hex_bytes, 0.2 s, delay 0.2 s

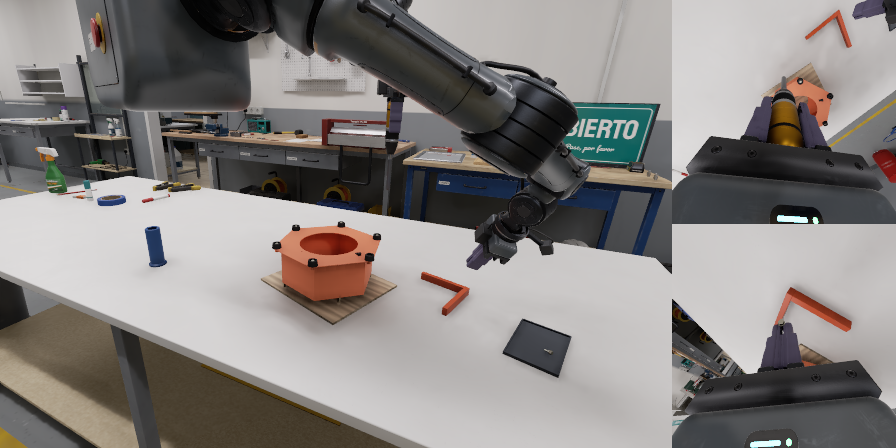R 339 355 746, -22 84 50, -21 46 -86, 3. L 149 58 923, 0 100 0, 2 0 -100, 35. Base. Camera 1221, 1 33 94, 100 -2 0

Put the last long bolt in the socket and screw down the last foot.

7276BB84387A75F46CFF57F97FD814800800800FFF800800800
